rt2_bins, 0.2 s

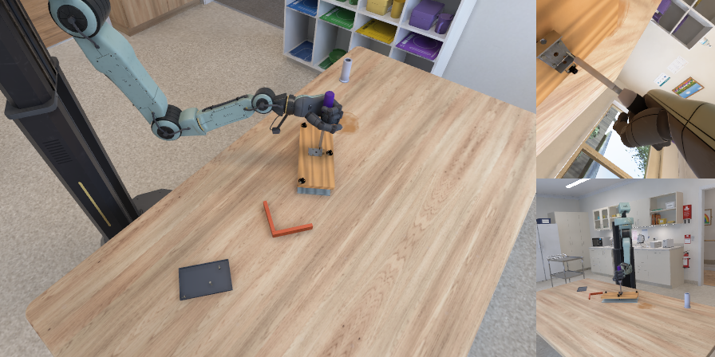R 718 -318 220, 40 -92 -6, 91 40 -6, 0, tips 44 76 123, 27 49 77, 7 48 77, -13 45 71. Base. Camera 229 -986 945, 21 59 -78, 94 -34 0

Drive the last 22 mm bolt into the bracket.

0 128 128 128 128 128 128 255 128 128 128 128 128 128 128 128 128 128 128 128 128 128 128
